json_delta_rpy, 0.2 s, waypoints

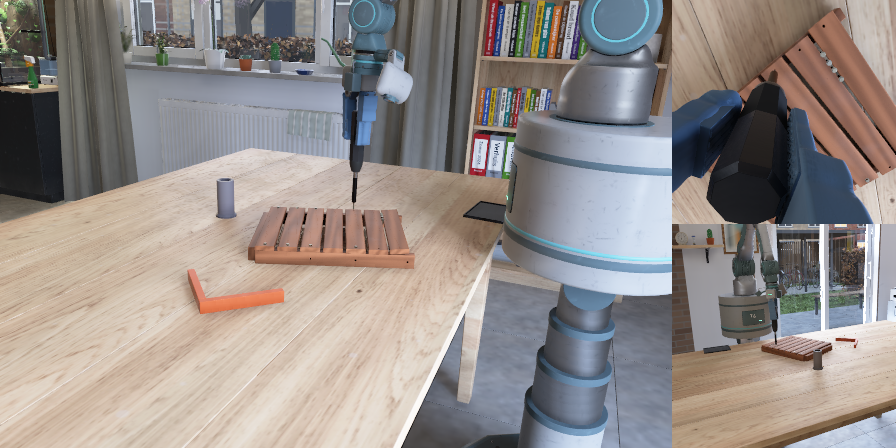R 487 4 198, 3 4 -100, -84 55 0, 29. Base. Camera 65 1122 405, 37 -87 -32, -92 -40 3

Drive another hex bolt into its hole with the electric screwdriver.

{"arm": {"position": {"x": -0.4, "y": 0.1, "z": -0.2}, "rotation": {"roll": -0.1, "pitch": 0.0, "yaw": 0.0}, "grip": 0.00}, "base": {"forward": 0.0, "left": -0.1, "turn_left": 0.0}}
